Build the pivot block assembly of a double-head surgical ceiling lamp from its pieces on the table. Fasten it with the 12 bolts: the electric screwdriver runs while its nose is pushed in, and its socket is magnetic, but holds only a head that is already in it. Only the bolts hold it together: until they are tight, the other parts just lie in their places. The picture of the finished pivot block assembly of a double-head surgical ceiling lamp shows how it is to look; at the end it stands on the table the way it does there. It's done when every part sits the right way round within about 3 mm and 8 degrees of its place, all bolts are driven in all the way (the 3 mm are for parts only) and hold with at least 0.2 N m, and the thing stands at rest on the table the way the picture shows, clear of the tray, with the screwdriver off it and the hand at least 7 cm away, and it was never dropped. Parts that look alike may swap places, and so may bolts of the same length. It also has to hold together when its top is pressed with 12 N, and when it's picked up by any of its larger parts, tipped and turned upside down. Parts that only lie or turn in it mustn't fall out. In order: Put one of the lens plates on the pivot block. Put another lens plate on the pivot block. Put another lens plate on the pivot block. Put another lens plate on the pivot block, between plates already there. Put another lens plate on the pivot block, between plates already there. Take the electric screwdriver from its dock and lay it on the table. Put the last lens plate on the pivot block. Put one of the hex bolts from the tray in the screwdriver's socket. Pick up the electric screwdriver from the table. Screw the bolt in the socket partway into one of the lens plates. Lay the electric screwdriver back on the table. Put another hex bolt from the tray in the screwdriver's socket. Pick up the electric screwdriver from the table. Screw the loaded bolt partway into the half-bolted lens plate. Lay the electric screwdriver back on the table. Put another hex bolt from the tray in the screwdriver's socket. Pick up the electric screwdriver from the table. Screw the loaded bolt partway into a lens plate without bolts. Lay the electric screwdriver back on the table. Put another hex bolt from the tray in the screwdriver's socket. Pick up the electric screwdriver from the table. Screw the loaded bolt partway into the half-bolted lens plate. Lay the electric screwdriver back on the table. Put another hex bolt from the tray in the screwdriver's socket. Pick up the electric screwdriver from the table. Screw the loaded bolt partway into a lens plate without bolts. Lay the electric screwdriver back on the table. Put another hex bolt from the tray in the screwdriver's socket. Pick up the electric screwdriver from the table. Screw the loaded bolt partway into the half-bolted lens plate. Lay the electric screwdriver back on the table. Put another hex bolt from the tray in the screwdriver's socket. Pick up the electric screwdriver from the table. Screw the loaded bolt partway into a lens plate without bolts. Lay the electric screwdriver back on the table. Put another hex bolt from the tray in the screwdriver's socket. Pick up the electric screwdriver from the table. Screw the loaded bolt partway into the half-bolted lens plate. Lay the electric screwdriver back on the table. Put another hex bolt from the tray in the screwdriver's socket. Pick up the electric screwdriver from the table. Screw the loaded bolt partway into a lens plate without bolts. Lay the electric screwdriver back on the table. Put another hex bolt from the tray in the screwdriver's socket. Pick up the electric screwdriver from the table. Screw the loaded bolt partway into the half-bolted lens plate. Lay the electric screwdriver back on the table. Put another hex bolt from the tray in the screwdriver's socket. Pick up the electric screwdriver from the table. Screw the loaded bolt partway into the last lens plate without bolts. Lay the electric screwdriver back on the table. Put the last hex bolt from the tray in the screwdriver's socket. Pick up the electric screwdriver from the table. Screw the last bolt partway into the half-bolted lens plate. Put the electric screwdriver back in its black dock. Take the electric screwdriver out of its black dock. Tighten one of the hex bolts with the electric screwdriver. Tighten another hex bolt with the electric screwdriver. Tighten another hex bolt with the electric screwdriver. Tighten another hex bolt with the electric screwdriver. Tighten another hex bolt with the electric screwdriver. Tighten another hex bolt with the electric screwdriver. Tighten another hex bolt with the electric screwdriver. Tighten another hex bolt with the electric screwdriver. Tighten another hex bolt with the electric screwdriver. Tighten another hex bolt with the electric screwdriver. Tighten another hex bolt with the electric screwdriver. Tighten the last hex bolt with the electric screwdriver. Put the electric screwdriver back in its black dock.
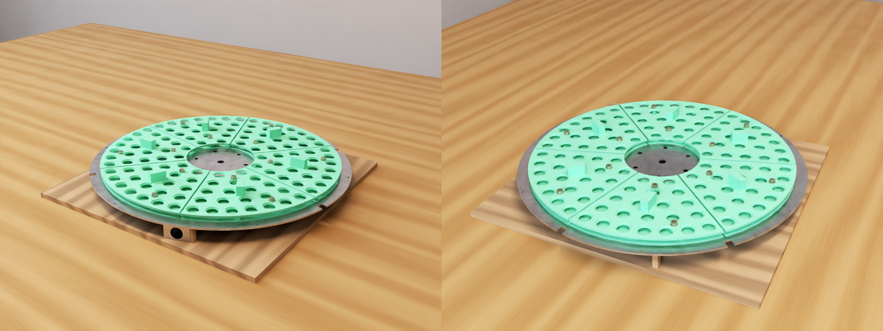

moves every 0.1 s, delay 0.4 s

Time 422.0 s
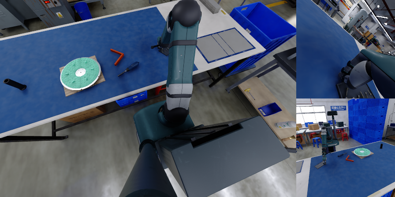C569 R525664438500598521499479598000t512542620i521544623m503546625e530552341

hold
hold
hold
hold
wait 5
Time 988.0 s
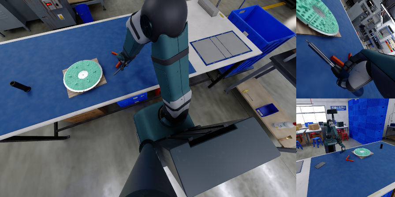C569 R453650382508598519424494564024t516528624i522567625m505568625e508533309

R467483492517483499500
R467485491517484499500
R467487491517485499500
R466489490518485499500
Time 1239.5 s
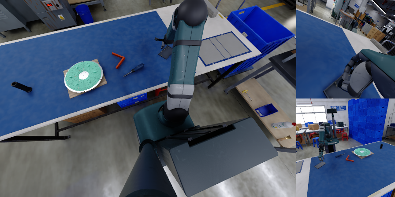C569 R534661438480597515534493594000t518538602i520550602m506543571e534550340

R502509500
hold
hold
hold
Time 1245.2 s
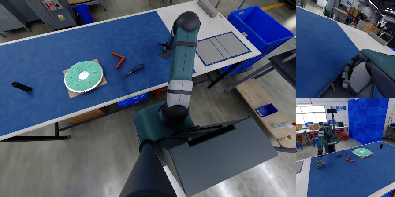C569 R540678446478596519541492591000t518540605i519554606m506545563e537565351

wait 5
R500502498
R500502496
R500501495
R500500494
R501500494
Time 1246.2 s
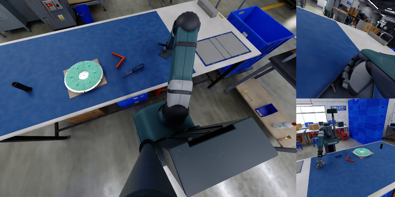C569 R540678446478596519541492591000t518540605i519554605m506545563e537565351

R501500494
R501500494i500497499
R500500495
hold
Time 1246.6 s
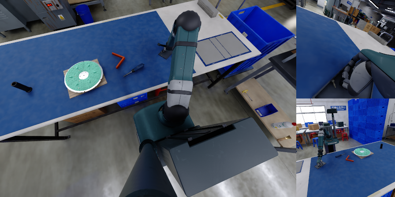C569 R540678443478596518541492591000t518541605i519554606m506545563e537564350

R500500499t500502500
hold
hold
R500500500
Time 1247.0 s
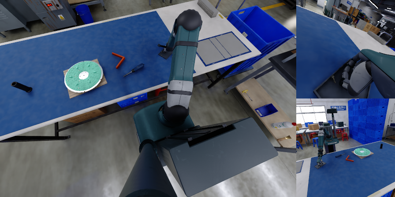C569 R540678441478596518541492591000t518540605i519554606m506545563e537562349

R500497500t500503499
R500494500i501497498
R500493500
R500494500
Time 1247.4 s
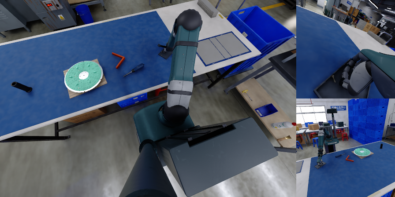C569 R540678441478596518541492591000t518540605i519554607m506545563e537562349

R500496500
Ri500496498
hold
hold
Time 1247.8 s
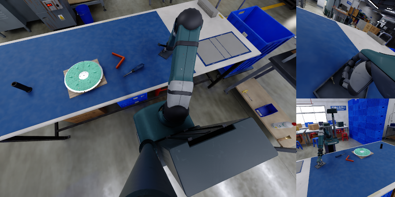C569 R540676441478596518541492591000t518541605i519554607m506545563e537561348

hold
hold
hold
hold
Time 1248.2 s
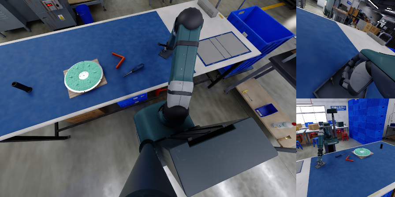C569 R540675441478596518541492591000t518540606i519553607m506545563e537560348

hold
Rt500502499
R500494500
R499484500
R492474498500498500500
R480469495500496499500
R465474490500492499500
R453486487500490498500
R446496484499488498500
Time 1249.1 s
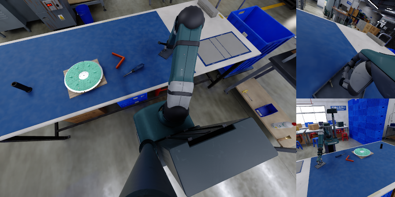C569 R540671441478596518541492591000t518540606i519553607m506545563e537559346

R444500483499487498500
R444499482500487498500
R446499480500487498500
R447499477500488498500
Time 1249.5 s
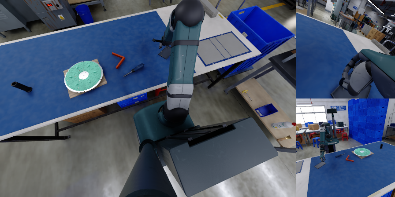C569 R525662437478596516530491595000t518540606i519553607m506545563e532551340

R447498474500487498500
R447499471500487498500i501496497
R447499470501487499500
R447499469501487499500
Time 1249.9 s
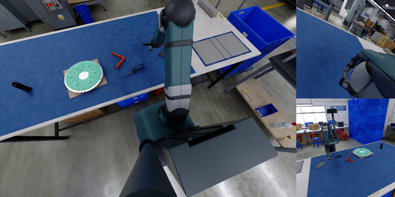C569 R503662429479597512511490599000t518540606i519553607m506545563e523548337

R449498466500487498500
R451498463500486498500
R453499462501486498500
R455501460501486498500
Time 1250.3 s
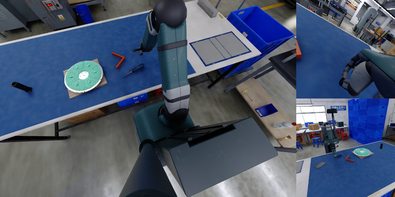C569 R481662417480598509492489599000t518540606i519553607m506545563e515545332

R458501459501486498500t500502500
R460500457501486499500
R461500456501487499500
R466504460500488499500t500504498i500499500
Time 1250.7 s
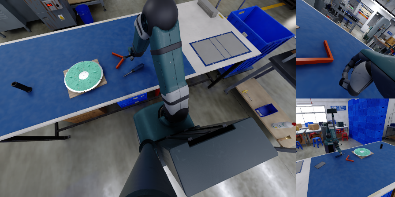C569 R462661403482598507472488595000t518540606i519553607m506545563e507543326

R472511465500489499500
R502499503500501500500i500498500
hold
hold
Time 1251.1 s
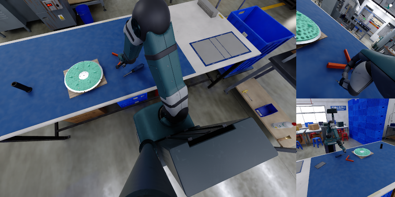C569 R446661385483598505454488588000t518540606i519552606m506545563e501541320

hold
hold
hold
hold
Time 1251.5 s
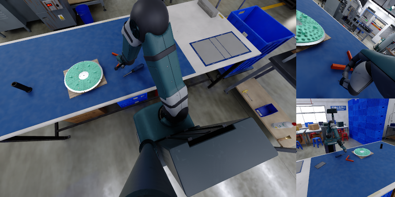C569 R445661384483598505453488587000t518542606i519552607m506545563e500541318

hold
hold
hold
hold
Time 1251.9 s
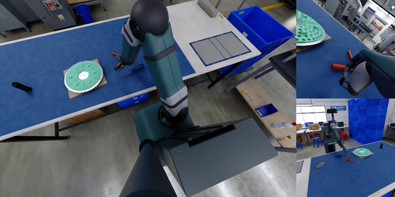C569 R445662384484599505453488587000t518542606i519552607m506545563e500541319

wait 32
R501501501
R503506505500498497500t500501499i500500499m500500502
R505512510499496493500t500496500i499504501m500500504
R507516515499496491500t500493501i499507501m500499509
R508517517499496492500m500499506
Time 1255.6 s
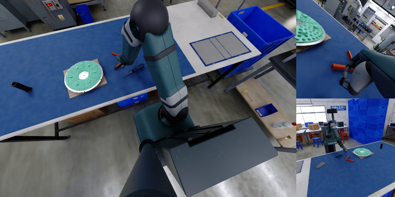C569 R445662384484599505453488587000t518542606i519552607m506545563e500541319

R508514514499497493500
R506510510499498495500m500500502
R503505505m500500502
R501502502500499499500m500500502
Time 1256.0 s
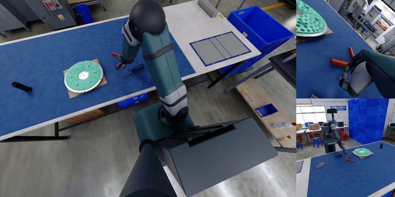C569 R448667389493600503448494585000t518537606i518557608m506544569e499543322

Rm500500502
R501499500500500500500m500500502
hold
hold
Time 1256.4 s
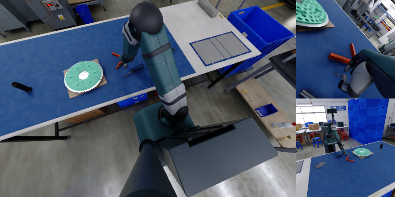C569 R450671392499600502445498584002t518535607i518559608m506544572e498547326

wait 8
R499501500
R497506500
R494511499500499500500
R493514498
R494514498500499500500
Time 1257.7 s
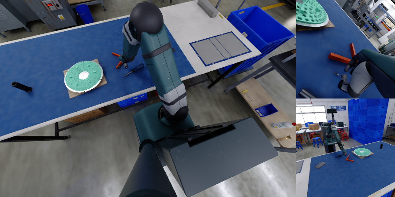C569 R450670392499600502445498583002t518534607i518559608m506543574e498547326

R496512499
R498510500
R500508499
R500506499
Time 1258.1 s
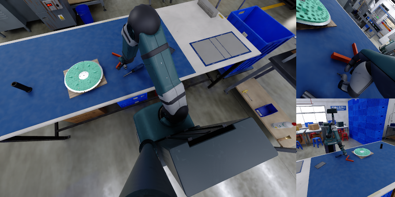C569 R448674392499600501444498583002t518534607i518559608m506543574e496549328

hold
hold
hold
hold
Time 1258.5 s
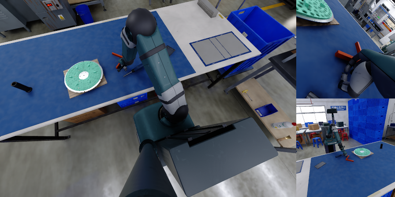C569 R447679392499600501444498583002t518534607i518559608m506543574e494552330

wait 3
Rt501502501i500498501
R500502500t501501499i500498499
R500503500t501504498i501496498m500500497
hold
Rm500500497
Rm500500497
Rm500500497
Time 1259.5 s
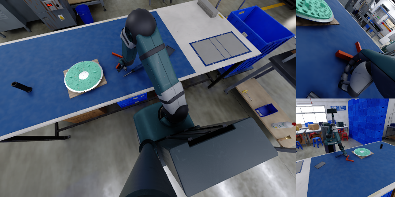C569 R447679392498600502444498583000t518536606i518558607m506543574e494552330

Rt500501500m500500497
Ri500499500m500500497
Rm500500497
Rt500501500i500498501m500500497
Rm500500497
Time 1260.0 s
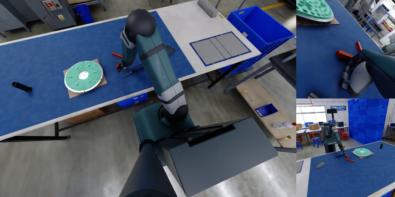C569 R447679392498600502444498583000t518539604i519555605m507544569e494553331

Rt500501500m500501498
Rt500502500i500498500m500501498
Rm500501499
R501500499
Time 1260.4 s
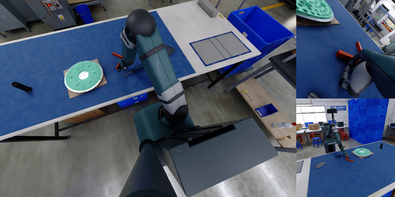C569 R447679392498600502444498583000t518540604i519555605m507544566e494553331

R501497499
R501494499t500502499
R500493500i500498499
R500495501
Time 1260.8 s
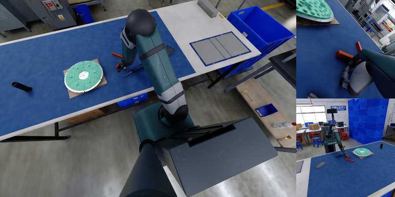C569 R447679392498600502444498583000t518540605i519554606m507545563e494553331

hold
hold
hold
hold
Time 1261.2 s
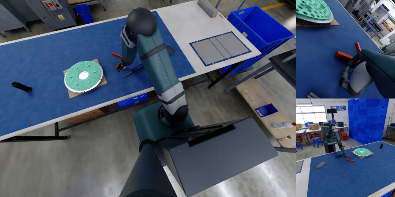C569 R447677391499600501444498583000t518540605i519554606m507545563e495551330

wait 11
R500499499
R499494496501500501500
R496490490501500502500
R491491479501500505500
R487494470501500507500
R486496469501500508500
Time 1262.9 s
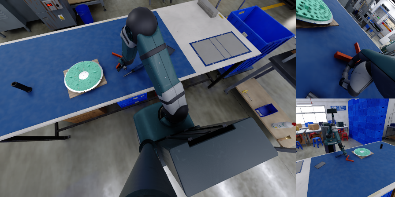C569 R447676391498600502444497582000t518540605i519554606m507545563e495550329

R488497474501500507500
R492502483500500505500
R494505490
R497505495
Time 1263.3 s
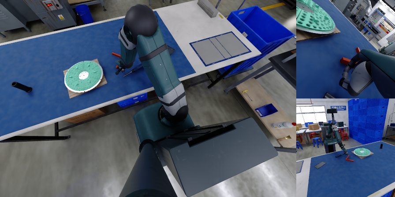C569 R443673382491600504444492582000t518540605i519554606m507545563e495547325

hold
hold
hold
hold
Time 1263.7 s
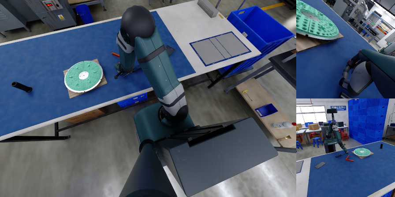C569 R440674376485599504445488582000t518540605i519554606m507545563e493547322

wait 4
Rt500503499i501497499
R501501498498500499500t500505498i501495498
R502502496495501497500
R503502494493501495500t500506497i501494497
R504502493491501493500
R505502492490501493500
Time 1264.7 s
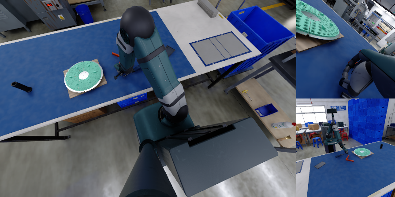C569 R440674376485599504444488582000t518540605i519554607m507545563e492547322

R506502491491501493500
R506503491491501493500
R505504491490501493500
R505504493492501493500
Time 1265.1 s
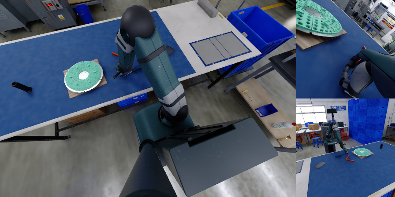C569 R441675373492599494445500584000t518540605i519553607m507545563e493546321

R505503496494501495500
R504502499497501497500
R503501501
R502501502t501506497
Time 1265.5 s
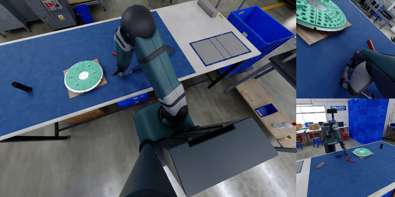C569 R444677369501598481448517583000t518540606i520553607m507545563e493546321

hold
R501500501
R501500500
R501500500503500502500
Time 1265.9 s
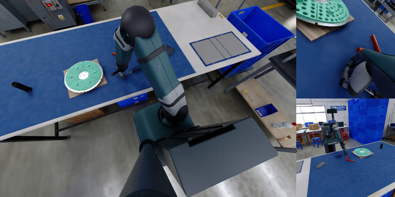C569 R446678368506597475449524583000t518540606i520553607m507545563e493547322

R501500500507499506500
R501500500511498509500
R501500499513498510500
R502500499514498510500
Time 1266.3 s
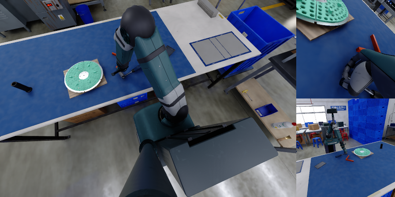C569 R446678368505597476449524583000t518540606i520553607m507545563e493547322

R502500499514498510500
R502500499514498510500
R501500499513499510500
R501500499510499508500
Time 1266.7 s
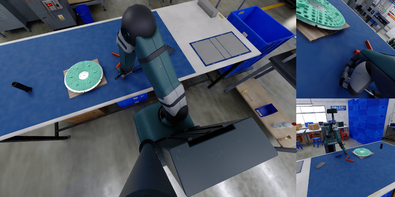C569 R446678368494599492446504584000t518541606i520553607m507545563e493546321

R500501499507499505500
R500500500
R501500501499500500500
R501500501497501498500
